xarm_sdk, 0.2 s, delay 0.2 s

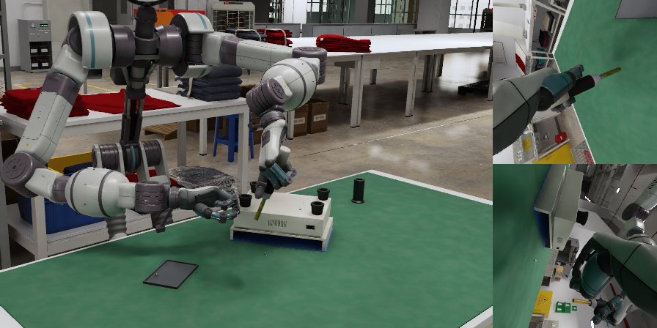R 718 39 127, 86 46 -22, -40 88 25, 0, tips 25 50 133, 28 64 134, 9 54 84. L 911 110 259, 42 53 -73, -52 80 28, 0, tips 85 -118 98, 31 -50 99, 7 -52 90. Base. Camera 2148 -723 715, -84 47 -26, 48 88 3
right.set_servo_cartesian([717.9, 38.7, 127.0, 131.2, 70.4, 157.4])
right.set_gripper_position(0)
right.move_thumb(24.6, 49.9, 132.9)
right.move_index(28.0, 64.2, 134.5)
right.move_middle(8.6, 54.2, 84.5)
left.set_servo_cartesian([911.5, 110.2, 258.5, 159.3, 38.3, -160.1])
left.set_gripper_position(0)
left.move_thumb(84.8, -117.7, 97.7)
left.move_index(30.7, -50.0, 98.8)
left.move_middle(7.0, -51.5, 89.6)
base.move(0.0, 0.0, 0.0)

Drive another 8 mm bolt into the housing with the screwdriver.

right.set_servo_cartesian([718.3, 38.6, 127.1, 131.1, 70.5, 157.4])
right.set_gripper_position(4)
right.move_thumb(24.1, 51.0, 132.3)
right.move_index(27.7, 63.9, 133.8)
right.move_middle(8.6, 54.2, 84.4)
left.set_servo_cartesian([910.9, 110.1, 259.6, 159.5, 38.0, -160.0])
left.move_thumb(82.9, -118.3, 98.4)
left.move_index(31.1, -50.2, 92.2)
left.move_middle(7.6, -53.0, 83.5)
base.move(-0.1, 0.0, 0.0)
